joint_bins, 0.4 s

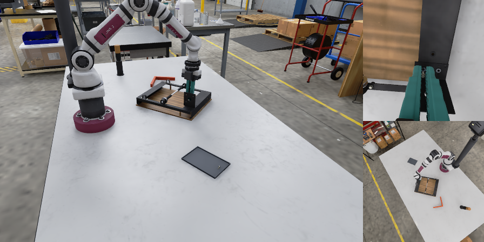R joints 3 43 90 -21 59 122, 433 -37 76, -8 -7 -99, 68 -73 0, 6. Camera 53 -998 575, 29 81 -52, 94 -33 1

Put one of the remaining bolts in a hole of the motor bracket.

129 131 128 129 124 129 18
